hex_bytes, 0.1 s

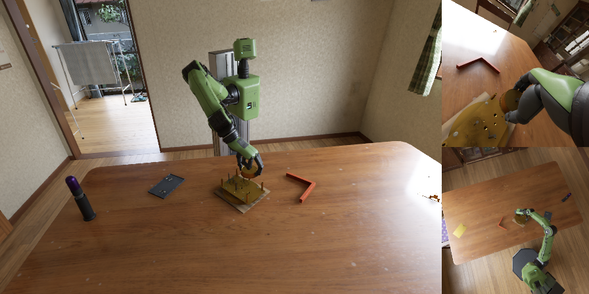R 77 537 726, 4 100 -4, 84 -5 -55, 53, tips 16 15 125, 23 82 125, 6 83 125, -10 43 56. Base. Camera 1440, -3 51 86, 100 6 0

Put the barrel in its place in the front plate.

8008128778008008569BA800800800800800800800800800800800800800800800
